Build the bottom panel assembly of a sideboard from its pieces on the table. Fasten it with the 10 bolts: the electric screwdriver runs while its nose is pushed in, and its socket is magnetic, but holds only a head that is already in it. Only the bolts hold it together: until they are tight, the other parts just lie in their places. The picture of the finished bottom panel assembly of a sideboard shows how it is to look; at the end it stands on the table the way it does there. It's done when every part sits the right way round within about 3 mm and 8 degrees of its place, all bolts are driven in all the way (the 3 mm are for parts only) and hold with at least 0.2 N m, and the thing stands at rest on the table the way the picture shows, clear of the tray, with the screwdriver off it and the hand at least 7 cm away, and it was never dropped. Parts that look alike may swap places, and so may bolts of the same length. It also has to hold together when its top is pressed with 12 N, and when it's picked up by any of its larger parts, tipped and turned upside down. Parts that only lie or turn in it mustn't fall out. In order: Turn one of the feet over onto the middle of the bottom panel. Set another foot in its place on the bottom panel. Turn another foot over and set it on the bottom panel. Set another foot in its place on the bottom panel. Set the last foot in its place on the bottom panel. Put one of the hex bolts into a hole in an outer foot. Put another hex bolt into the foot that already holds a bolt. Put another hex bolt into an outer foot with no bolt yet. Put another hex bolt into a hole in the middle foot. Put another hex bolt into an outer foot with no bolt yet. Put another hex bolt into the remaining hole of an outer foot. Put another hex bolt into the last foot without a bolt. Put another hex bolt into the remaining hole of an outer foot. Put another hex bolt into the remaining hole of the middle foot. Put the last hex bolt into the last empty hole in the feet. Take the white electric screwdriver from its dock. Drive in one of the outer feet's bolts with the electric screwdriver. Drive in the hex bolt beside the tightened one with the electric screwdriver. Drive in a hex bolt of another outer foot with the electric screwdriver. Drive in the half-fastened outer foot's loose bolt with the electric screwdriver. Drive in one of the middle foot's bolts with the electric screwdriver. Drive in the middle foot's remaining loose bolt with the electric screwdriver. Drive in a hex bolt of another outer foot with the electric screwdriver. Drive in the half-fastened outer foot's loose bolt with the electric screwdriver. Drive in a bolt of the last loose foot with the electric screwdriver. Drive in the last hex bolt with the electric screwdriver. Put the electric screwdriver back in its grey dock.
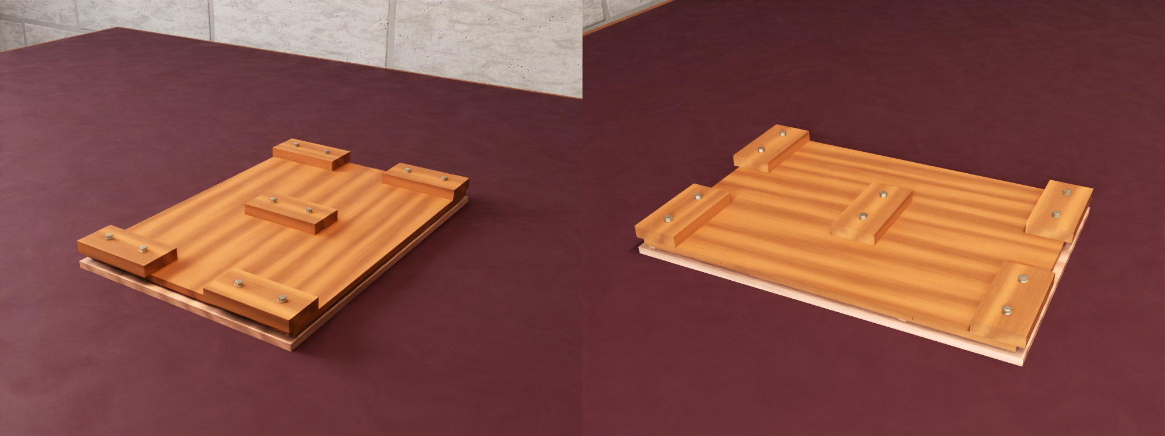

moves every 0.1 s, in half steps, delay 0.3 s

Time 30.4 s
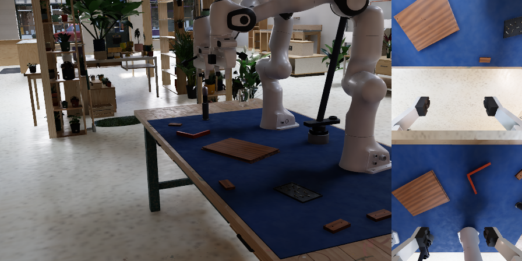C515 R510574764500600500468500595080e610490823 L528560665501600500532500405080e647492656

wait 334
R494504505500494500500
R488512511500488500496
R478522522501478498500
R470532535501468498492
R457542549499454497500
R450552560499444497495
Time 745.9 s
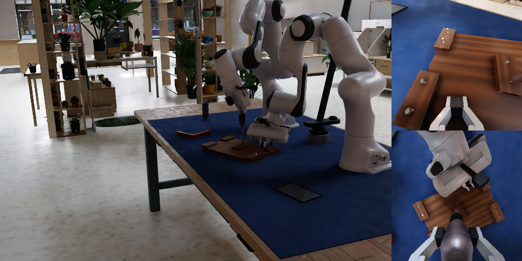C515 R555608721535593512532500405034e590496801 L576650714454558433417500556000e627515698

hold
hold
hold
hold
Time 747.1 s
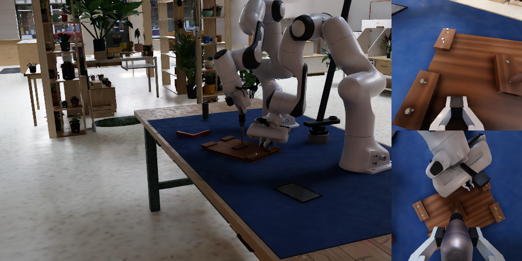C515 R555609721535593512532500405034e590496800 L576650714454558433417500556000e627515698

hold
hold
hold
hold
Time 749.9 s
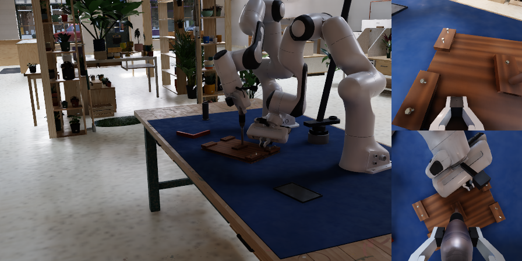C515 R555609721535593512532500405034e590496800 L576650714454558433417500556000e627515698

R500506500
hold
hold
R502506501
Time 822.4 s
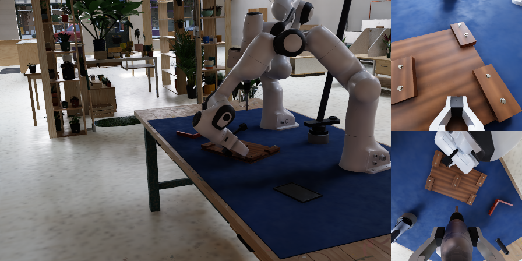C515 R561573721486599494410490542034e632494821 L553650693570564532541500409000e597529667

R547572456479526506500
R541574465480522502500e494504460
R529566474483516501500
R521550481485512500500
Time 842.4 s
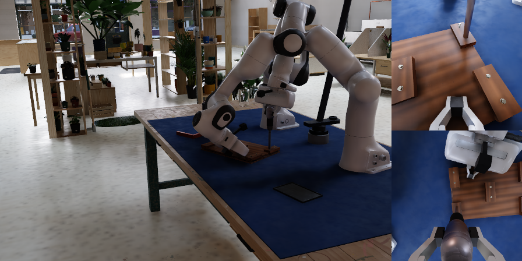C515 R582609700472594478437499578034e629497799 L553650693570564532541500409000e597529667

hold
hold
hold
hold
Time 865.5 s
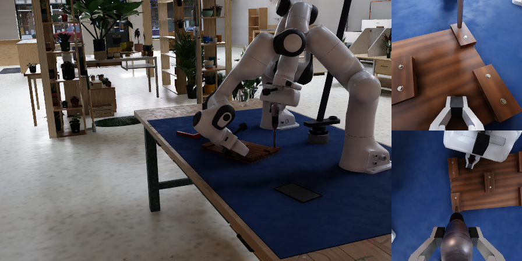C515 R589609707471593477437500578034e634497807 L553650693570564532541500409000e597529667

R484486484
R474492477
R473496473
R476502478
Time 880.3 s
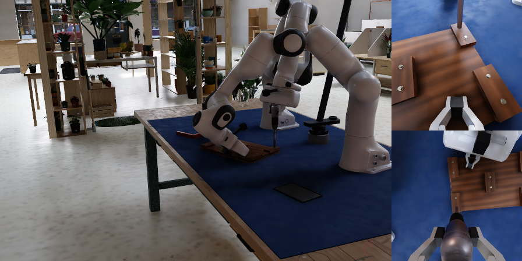C515 R589610707471593478437500578034e633497806 L553650693570564532541500409000e597529667

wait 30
R501506503
R501502503
R502500501
R500496500
R500490500
R499482502
R497472501
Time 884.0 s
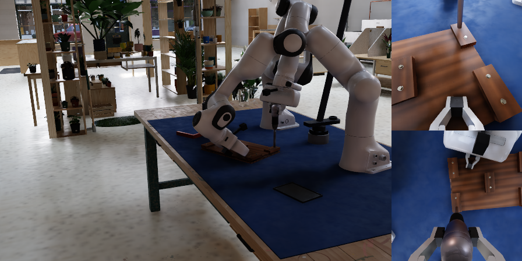C515 R589609707471593478437499578034e633497807 L553650693570564532541500409000e597529667

R491464501504498501500
R479456506510496503500
R463450509514496502500 L503506499
R446444517518494502500 L503502499
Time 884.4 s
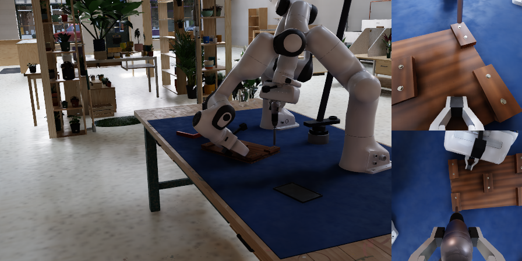C515 R589605707472593477437500578034e634496810 L553650693570564532541500409000e597529667

R431446524523492501500 L503492499500500500514
R419448531525490500500 L500480494499500502511
R409456536527490496500 L491466482498498506532
R405462541523488493500 L483458467499498510500
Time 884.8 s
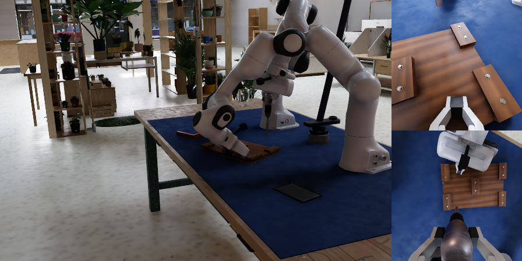C515 R580595710471595486433490574034e635496814 L553650693570564531541500409000e597529667

R405472547519490492500 L478454451498498512540
R408478552518490491500 L474452435497496516500
R408484557516490490500 L470454421498496520519
R412486560514490490500 L468452410497496524500
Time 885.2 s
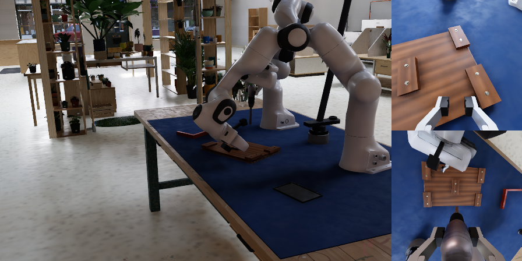C515 R561586718475597500427481565034e630494814 L551642688567568532542501409029e600524665

R414490565510490488500 L471454407495496523500
R417490568508492488500 L475454406493496521500
R420492573508492488500 L480456405491496520500
R422492574506492489500 L483454402491496520500
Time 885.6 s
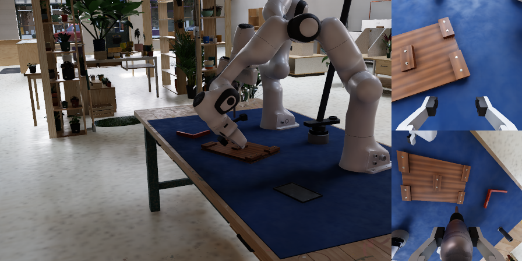C515 R543583730482598509420480557034e623493814 L545633671555577532544506410055e607516660

R425492577504492489500 L487454402491496522500
R432492581502492488500 L492456401491496522500
R437492585501492490500 L496456402490498520500
R441494586501492490500 L497456403488498519500
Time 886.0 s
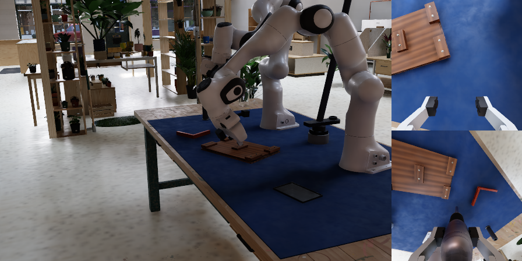C515 R526582745490599512415485550034e616492814 L541623650541586529546508411055e614509654

R444492589501492490500 L502456402488498519500
R449492593499492489500 L506454401488498519500
R453492596497492491500 L511452401486496519500
R458494598497492491500 L513452406484496518500
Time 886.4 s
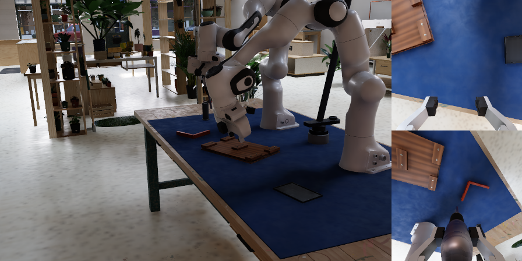C515 R513581763498599512411492544034e612491816 L540614630527594523546508412055e622503650

R462492599496492492500 L515452406484498518500
R468492601496492492500 L518454409484498518500
R475492603494492492500e494500506 L518456416484498516500
R479490605494492492500 L517464432485498514500
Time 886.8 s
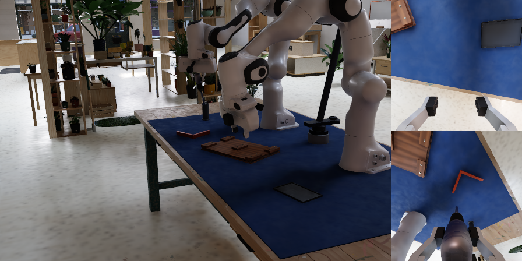C515 R503580783504599510408500538034e608491818 L542604609514598513547505412055e631498646

R484488604494490494500 L513472447488498511500
R488490605492490493500 L509480465492498506500
R493492607490490493500 L506488481495500503500
R500492607490490493500 L502496492
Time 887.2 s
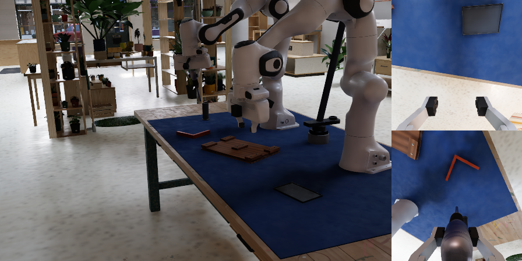C515 R498578805509599505405507531034e606491820 L546596593502600503548502412055e640495644

R505492604489490494500
R509492604487488496500
R515492604484488497500
R522494602483486501500
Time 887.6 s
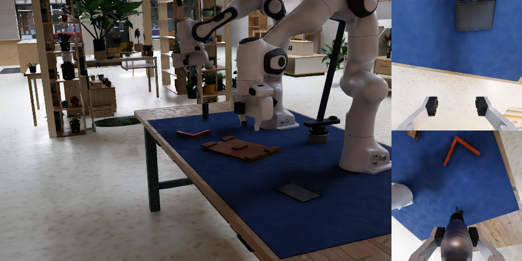C515 R496576828514599498404514522034e605490823 L547594589500600500548500412055e642495644

R529500601482486503500
R534506599480484504500
R537510596477482507500
R539514590477482512500
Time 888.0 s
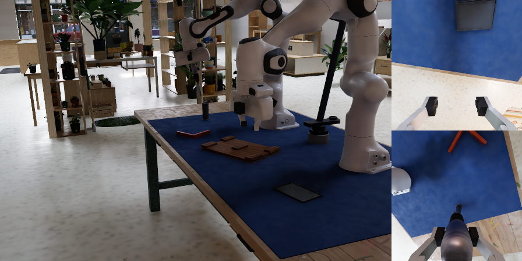C515 R500575849515598488402516510034e604491827 L547594589500600500548500412055e642495644

R540516580479484514500
R536518566481486515500
R528516549486488512500
R519512533491492508500
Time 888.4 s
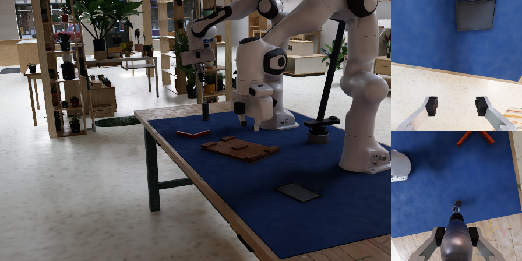C515 R508578869511596473401510494034e604491831 L547594589500600500548500412055e642495644

R511506518494494505500
hold
hold
R500498500
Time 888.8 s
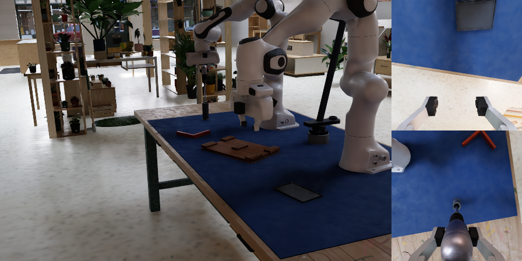C515 R513581879506593465401501486034e603491833 L547594589500600500548500412055e642495644

hold
hold
R500498500499500502500
hold
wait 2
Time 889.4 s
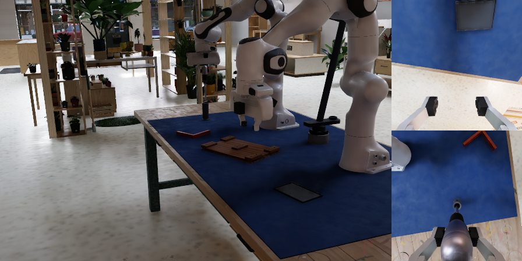C515 R514581879506593464401500485034e603491833 L547594589500600500548500412055e642495644

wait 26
R500500500
R500504500
R499512502
R499524502498500499500
R499534502
R502542501
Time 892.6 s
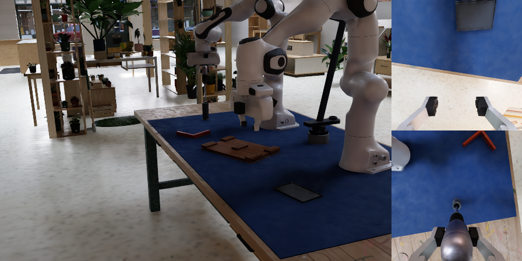C515 R514582879505593464401500485034e603491833 L547594589500600500548500412055e642495644

R502548501
R500552500
R500554500
R502550501
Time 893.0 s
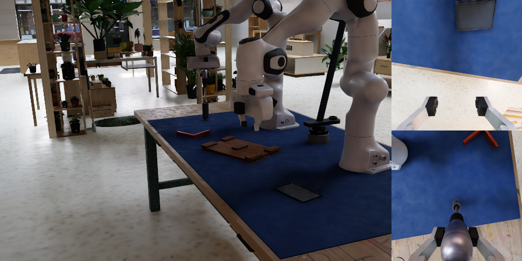C515 R514589879506593463401500485034e600491834 L547594589500600500548500412055e642495644

R502546501
R501538498
R501530498
R500522500
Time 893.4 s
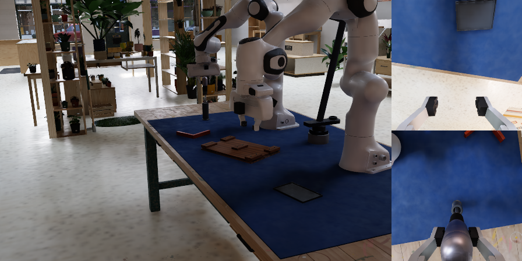C515 R514600880506593463401500485034e594492836 L547594589500600500548500412055e642495644

R500518500
R500516500
R500514500
R500514500
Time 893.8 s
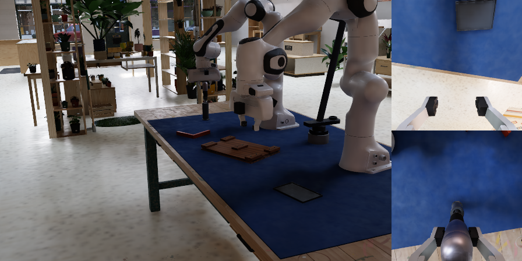C515 R514607879506593463401500485034e590493837 L547594589500600500548500412055e642495644

R500514500
R500514500
R500512500
R500508500
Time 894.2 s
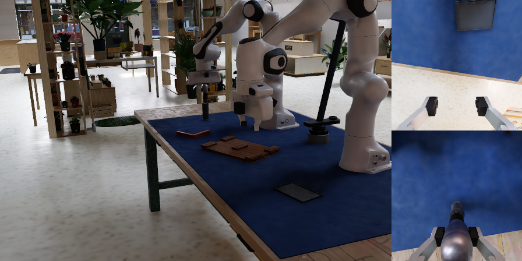C515 R514611879505593463401500485034e588494837 L547594589500600500548500412055e642495644

R500506500500500500522
R502504501
hold
hold
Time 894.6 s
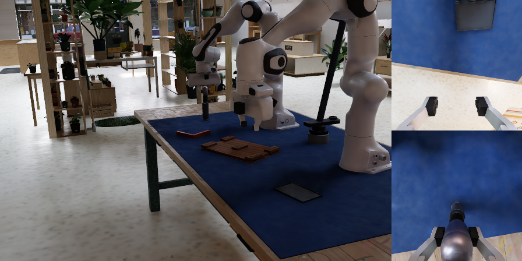C515 R514613879505593463401500485034e586494838 L547594589500600500548500412055e642495644

hold
hold
hold
hold
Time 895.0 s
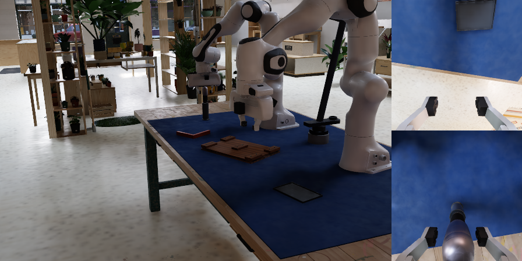C515 R514614879505593463401500485056e586494838 L547594589500600500548500412055e642495644

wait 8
R500494500
R500486500
R498474499
R500466500
R500454500
R502448501
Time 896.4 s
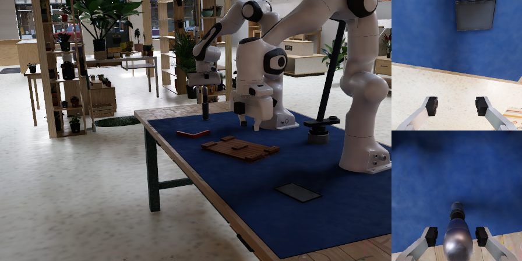C515 R514612879505593463401500485056e587494838 L547594589500600500548500412055e642495644

R500450500
R500458500
R498470499
R498482499
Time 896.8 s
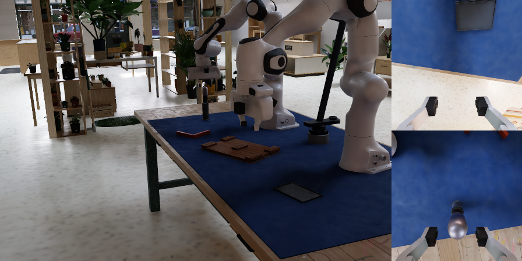C515 R514602879505593463401500485056e593493836 L547594589500600500548500412055e642495644

hold
R500498500
hold
hold
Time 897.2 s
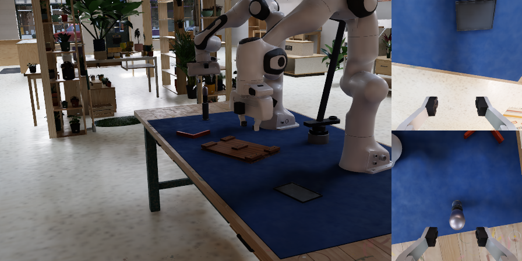C515 R514597879505593463401500485056e596492835 L547594589500600500548500412055e642495644

hold
hold
hold
hold
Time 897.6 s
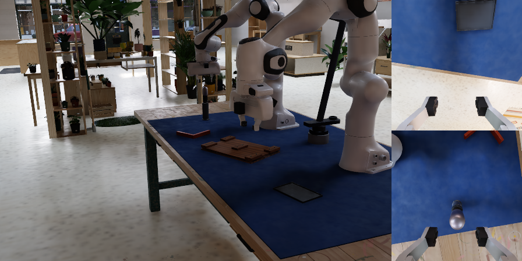C515 R514597879505593463401500485056e596492835 L547594589500600500548500412055e642495644

hold
hold
hold
hold
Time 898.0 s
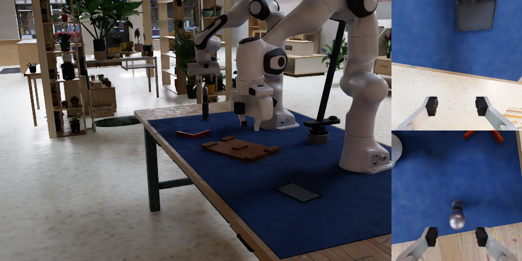C515 R514597879506593463401500485056e596492835 L547594589500600500548500412055e642495644

done
